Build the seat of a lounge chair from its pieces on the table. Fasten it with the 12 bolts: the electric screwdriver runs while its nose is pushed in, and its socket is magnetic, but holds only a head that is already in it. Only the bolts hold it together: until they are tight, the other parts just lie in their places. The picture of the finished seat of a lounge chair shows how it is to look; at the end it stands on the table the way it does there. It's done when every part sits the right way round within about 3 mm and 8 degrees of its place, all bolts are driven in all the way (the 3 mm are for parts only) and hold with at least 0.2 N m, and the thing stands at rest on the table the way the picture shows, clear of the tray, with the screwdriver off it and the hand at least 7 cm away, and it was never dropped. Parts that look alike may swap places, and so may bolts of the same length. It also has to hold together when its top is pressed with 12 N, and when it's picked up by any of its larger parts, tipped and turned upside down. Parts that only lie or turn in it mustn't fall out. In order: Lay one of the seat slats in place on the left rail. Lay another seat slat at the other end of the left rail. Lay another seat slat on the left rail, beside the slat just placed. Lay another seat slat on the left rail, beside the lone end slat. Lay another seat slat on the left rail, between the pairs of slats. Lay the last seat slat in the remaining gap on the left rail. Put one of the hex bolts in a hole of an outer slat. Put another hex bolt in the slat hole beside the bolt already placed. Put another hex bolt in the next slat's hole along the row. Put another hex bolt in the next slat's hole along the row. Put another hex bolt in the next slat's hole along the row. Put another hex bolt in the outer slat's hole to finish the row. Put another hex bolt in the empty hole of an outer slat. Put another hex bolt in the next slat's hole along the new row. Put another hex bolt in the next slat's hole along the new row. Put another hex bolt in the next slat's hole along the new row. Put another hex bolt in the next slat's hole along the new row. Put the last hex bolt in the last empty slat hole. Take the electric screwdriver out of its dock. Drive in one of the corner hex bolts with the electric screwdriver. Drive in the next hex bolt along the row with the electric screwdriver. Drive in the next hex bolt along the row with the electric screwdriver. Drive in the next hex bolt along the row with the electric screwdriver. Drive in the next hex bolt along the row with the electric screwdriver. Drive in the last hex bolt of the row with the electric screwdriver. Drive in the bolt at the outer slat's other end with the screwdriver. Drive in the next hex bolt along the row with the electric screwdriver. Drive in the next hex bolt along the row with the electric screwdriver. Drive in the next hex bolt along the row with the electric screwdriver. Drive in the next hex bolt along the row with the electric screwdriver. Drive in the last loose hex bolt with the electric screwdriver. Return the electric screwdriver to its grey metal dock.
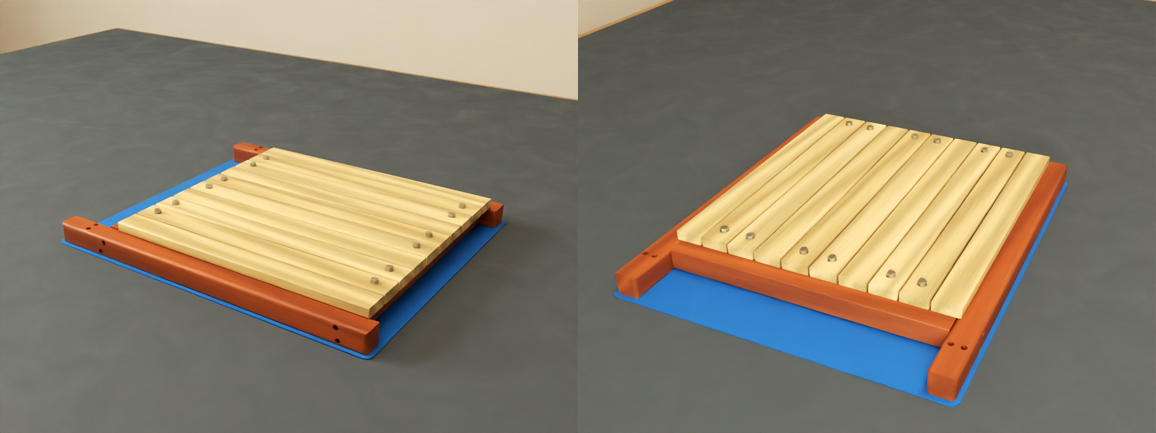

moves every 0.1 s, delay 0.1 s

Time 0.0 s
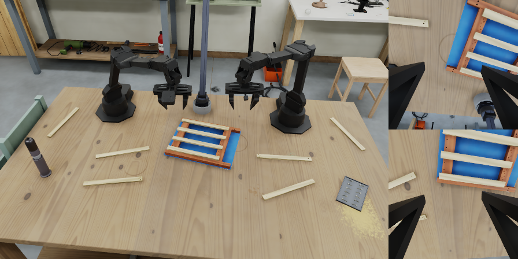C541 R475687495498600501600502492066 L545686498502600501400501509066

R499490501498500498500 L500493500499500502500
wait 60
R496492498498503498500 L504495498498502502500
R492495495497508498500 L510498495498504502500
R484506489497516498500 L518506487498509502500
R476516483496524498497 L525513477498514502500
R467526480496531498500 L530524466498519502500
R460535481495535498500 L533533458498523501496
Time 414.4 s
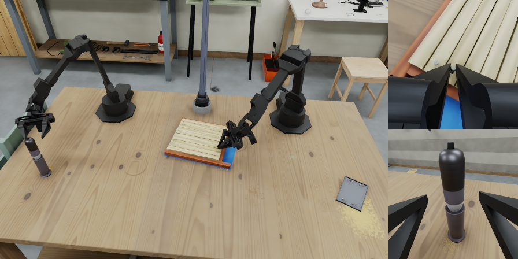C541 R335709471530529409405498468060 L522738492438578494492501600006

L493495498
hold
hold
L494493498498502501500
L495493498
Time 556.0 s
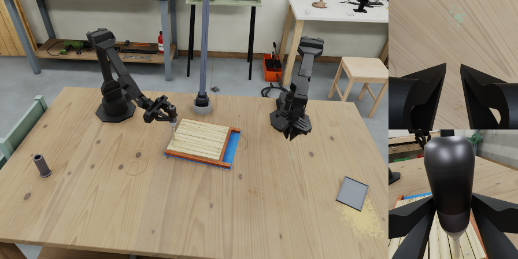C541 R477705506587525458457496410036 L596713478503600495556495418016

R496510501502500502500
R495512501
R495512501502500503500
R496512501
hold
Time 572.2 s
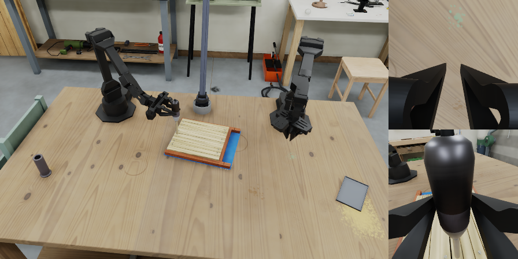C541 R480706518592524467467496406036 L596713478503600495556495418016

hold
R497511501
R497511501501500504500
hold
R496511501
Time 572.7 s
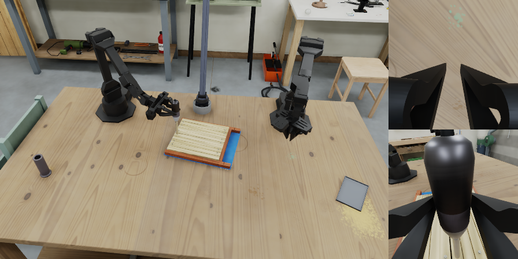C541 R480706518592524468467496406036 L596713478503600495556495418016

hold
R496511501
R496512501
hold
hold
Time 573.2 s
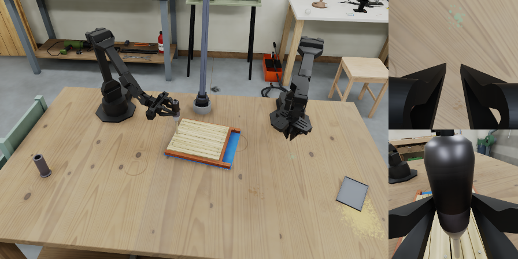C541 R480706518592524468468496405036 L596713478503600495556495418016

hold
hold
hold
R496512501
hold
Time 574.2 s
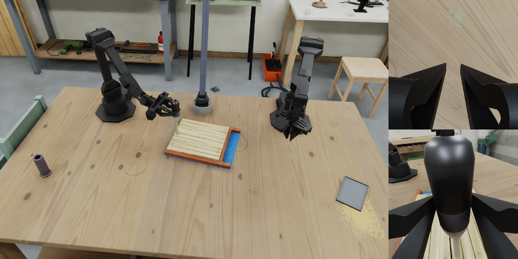C541 R480707519592524468468496405036 L596713478503600495556495418016

hold
hold
hold
R497512503
hold
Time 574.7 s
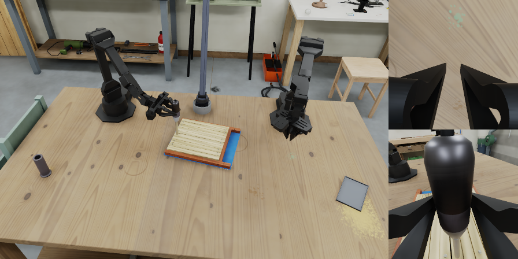C541 R480707519592524468468496405036 L596713478503600495556495418016

hold
R497512503
hold
hold
hold
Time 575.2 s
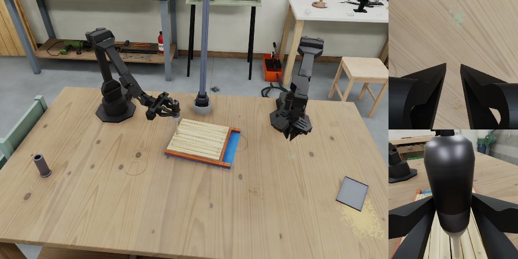C541 R480707518591524468468496405036 L596713478503600495556495418016

R497512502
hold
hold
R497511502
R497511502501500503500
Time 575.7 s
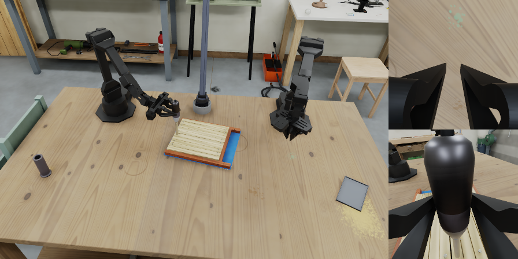C541 R480707518591525468468496405036 L596713478503600495556495418016

hold
hold
hold
hold
hold
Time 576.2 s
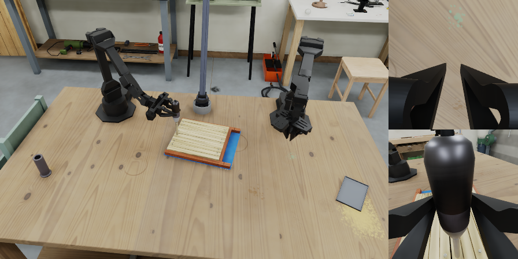C541 R480707518591524468468496405036 L596713478503600495556495418016

hold
hold
hold
hold
hold
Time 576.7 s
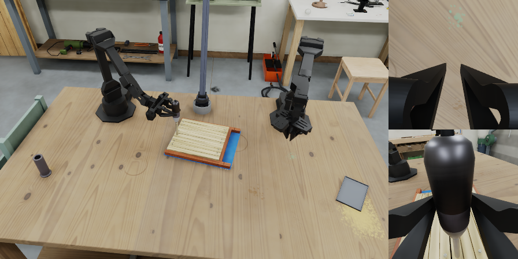C541 R480707519591524468468496405036 L596713478503600495556495418016

hold
hold
hold
hold
hold
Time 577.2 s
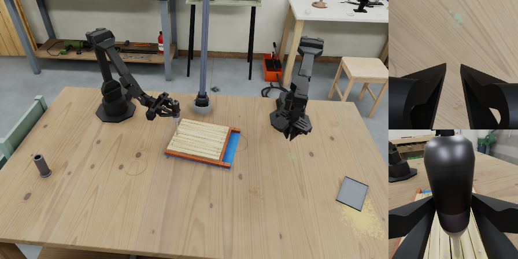C541 R480707519591524468468496405036 L596713478503600495556495418016

hold
hold
hold
R499499500500500500500
R502482497498500496500
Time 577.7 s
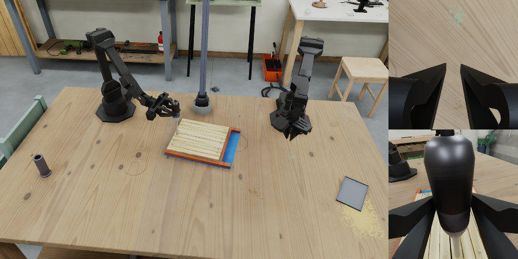C541 R480707519591524468468496405036 L596713478503600495556495418016

R502471496497500494500
R502466495
R501465498497500495500
R500467503
R498474511496498494500
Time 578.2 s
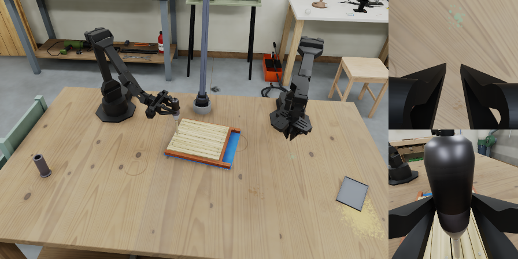C541 R480703519592524468468496405036 L596713478503600495556495418016

R496480520495495490500
R494485527495494488500
R493486525495494487500
R494485518496496489500
R497485511
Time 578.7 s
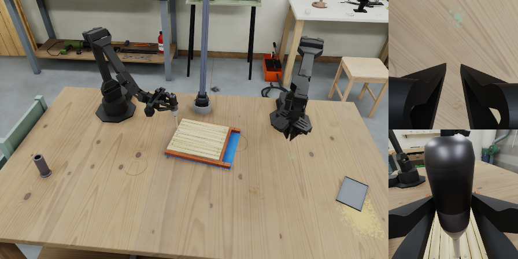C541 R477702526595514473473496404036 L596713478503600495556495418016

R499485505
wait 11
R501488501
R501492499498500497500
R501496498
R501499497
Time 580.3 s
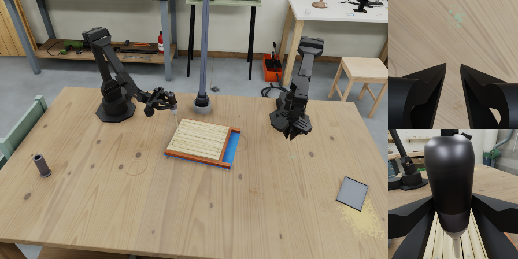C541 R476702527595512473473496404036 L596713478503600495556495418016

R500500497
R500498497499501497500
R500497498
R502497500500500498500
R504495501
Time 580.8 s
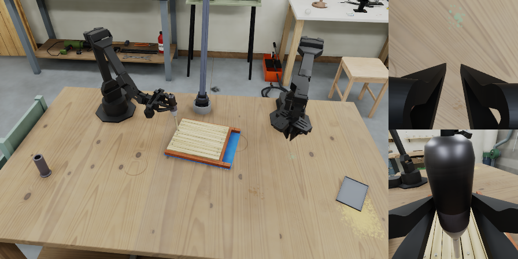C541 R476704527595512472473496404036 L596713478503600495556495418016

R506493500499499498500
R507493499
R507493499
R507493499
hold
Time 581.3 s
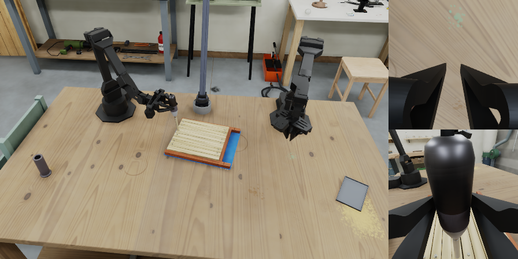C541 R477704527595512473473496404036 L596713478503600495556495418016

hold
R505493499
hold
R505493498
hold
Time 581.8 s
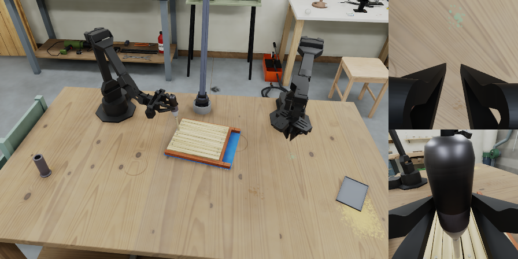C541 R478704527595512473473496404036 L596713478503600495556495418016

R505493498
R506493498499499500500
R509493497500499502500
R512492496500500503500
R513492497501500504500
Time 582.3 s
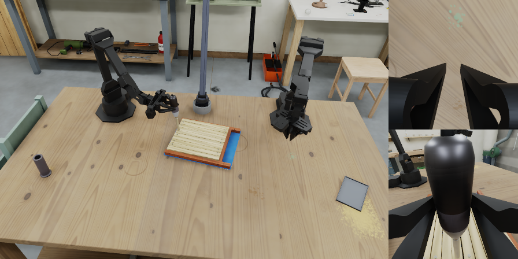C541 R479705526595515473473497404036 L596713478503600495556495418016

R513491498500499505500
R513491498500499505500
R511491499500499504500
hold
R506491501
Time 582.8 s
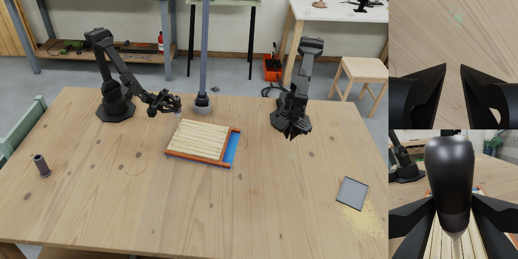C541 R482705524593524473473496404036 L596713478503600495556495418016

hold
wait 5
R503492502
R500496501499500498500
R498501500499500499500
R496505500500500500500
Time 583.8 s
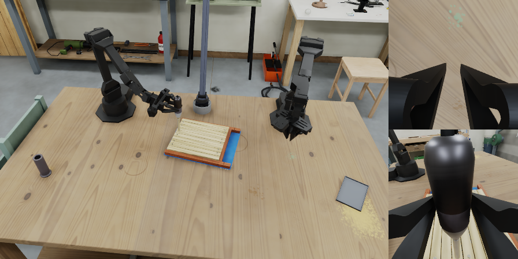C541 R482705524593524473473496404036 L596713478503600495556495418016

R495509500501500502500
R495511499502501503500
R495512499
hold
R496511500501501503500
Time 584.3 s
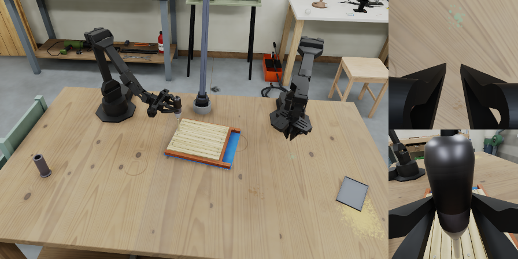C541 R482706524593524473473496404036 L596713478503600495556495418016

hold
hold
hold
hold
hold
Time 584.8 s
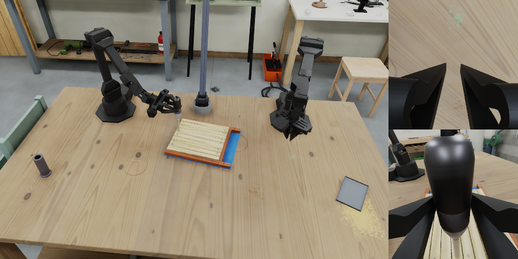C541 R482706524593524472472496404036 L596713478503600495556495418016

hold
hold
R496511500
hold
R496511501
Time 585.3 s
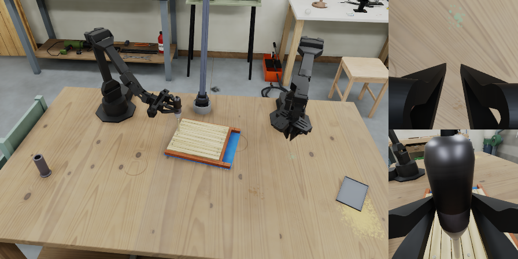C541 R482706524593524473473496404036 L596713478503600495556495418016

hold
R497511501
hold
hold
R497511502
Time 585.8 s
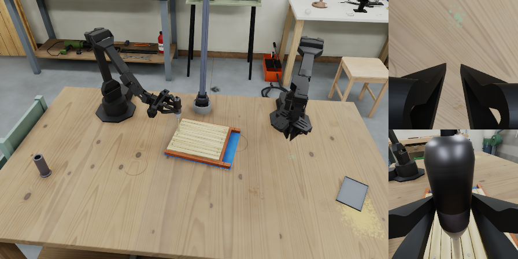C541 R482706524593524472472496404036 L596713478503600495556495418016

R496511502
hold
hold
hold
R497512501501500504500
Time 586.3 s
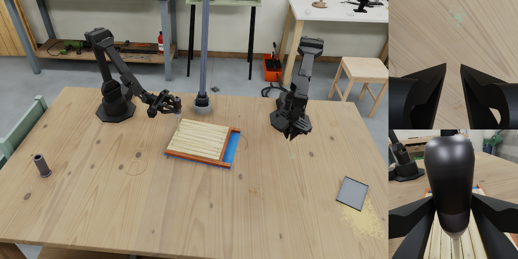C541 R482706524593524472472496404036 L596713478503600495557495418016

hold
hold
hold
hold
hold
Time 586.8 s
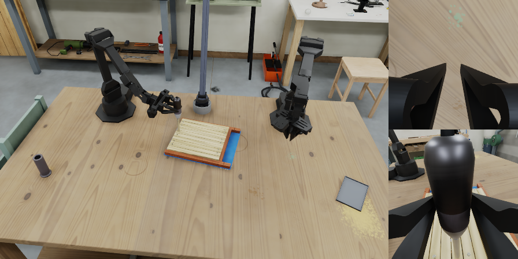C541 R482707524593524472472496404036 L596713478503600495557495418016

R497511502
hold
hold
R497512502
hold
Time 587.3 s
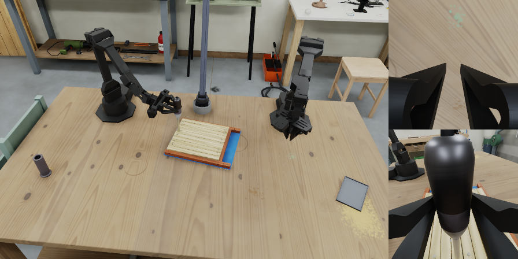C541 R482707524593524472472496404036 L596713478503600495557495418016

hold
hold
hold
hold
R497512502
